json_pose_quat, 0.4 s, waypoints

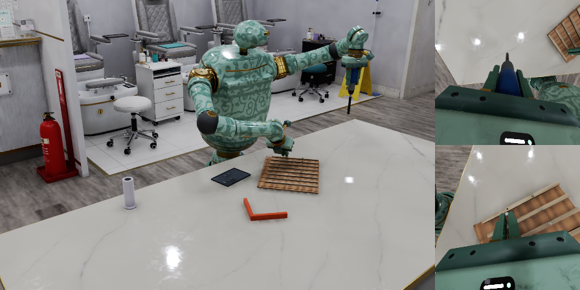R 399 10 47, -24 62 -75, 92 40 4, 6. L 465 359 333, 0 0 -100, -33 -94 0, 34. Base. Camera 1645 -1312 816, -74 56 -38, 60 80 0
{"right": {"position": [0.399, 0.010, 0.047], "rotation": [0.284, -0.506, -0.787, -0.209], "gripper": 0.006}, "left": {"position": [0.465, 0.359, 0.333], "rotation": [0.002, 0.985, -0.170, 0.002], "gripper": 0.034}, "base": [0.000, 0.000, 0.000]}

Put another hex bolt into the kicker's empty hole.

{"right": {"position": [0.393, 0.024, 0.040], "rotation": [0.277, -0.498, -0.791, -0.223], "gripper": 0.000}, "left": {"position": [0.465, 0.359, 0.334], "gripper": 0.000}}
